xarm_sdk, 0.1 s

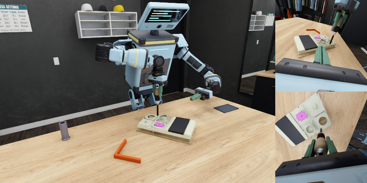R 393 -188 955, 0 0 -100, -95 -30 0, 34. L 481 23 905, 0 -98 -19, -100 0 0, 2. Base. Camera 1203 -731 1294, -85 42 -31, 46 89 -5
right.set_servo_cartesian([393.4, -188.0, 955.4, 179.9, 0.1, -72.3])
right.set_gripper_position(265)
left.set_servo_cartesian([481.4, 23.0, 905.3, -178.6, -78.9, -91.4])
left.set_gripper_position(12)
base.move(0.0, 0.0, 0.0)

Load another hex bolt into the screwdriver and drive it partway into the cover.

right.set_servo_cartesian([395.6, -184.1, 956.4, 178.8, -0.9, -72.3])
right.set_gripper_position(0)
left.set_servo_cartesian([481.7, 22.9, 905.1, -178.8, -78.9, -91.3])
left.set_gripper_position(0)
base.move(0.0, -0.1, 0.0)
